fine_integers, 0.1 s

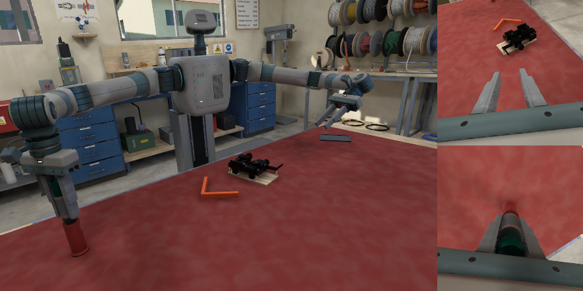R 565 -737 126, -1 1 -100, -77 -64 0, 34. L 640 214 169, -15 -82 -55, -98 18 0, 40. Base. Camera 1245 -705 481, -79 51 -35, 57 82 -7
56546,-73683,12633,-28425,13237,146,3357,64039,21394,16884,14557,-17399,7781,3962,0,0,0

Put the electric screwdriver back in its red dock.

56516,-73663,12250,-28454,13231,108,0,64057,21415,16862,14558,-17396,7780,3962,5,0,1
